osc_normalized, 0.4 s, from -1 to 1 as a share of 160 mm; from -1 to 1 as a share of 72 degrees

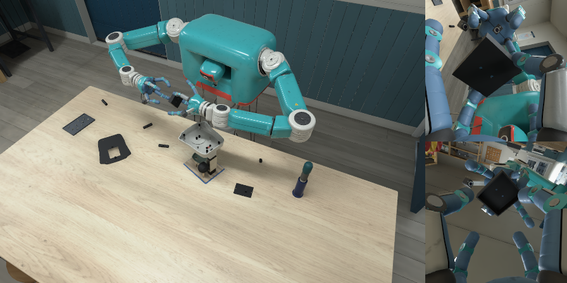R 397 -53 344, 0 100 -1, -86 1 50, 68, tips 0 -41 123, 41 0 123, 0 40 123, -41 0 123. L 380 24 348, -1 -100 -6, 51 -6 86, 52, tips 0 32 123, 76 0 122, 0 -33 123, -76 0 122. Base. Camera 1027 689 1079, -54 -41 -74, -60 80 -1

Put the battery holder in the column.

[0.000, 0.000, 0.000, 0.000, 0.000, 0.000, -0.08, 0.000, 0.000, 0.000, 0.000, 0.000, 0.000, 0.000, 0.000, 0.000, 0.000, 0.000, 0.000, 0.034, -0.128, 0.015, -0.040, -0.009, 0.002, 0.42, 0.000, 0.000, 0.000, 0.000, 0.000, 0.000, 0.000, 0.000, 0.000, 0.000, 0.000, 0.000, 0.000, 0.000, 0.000]
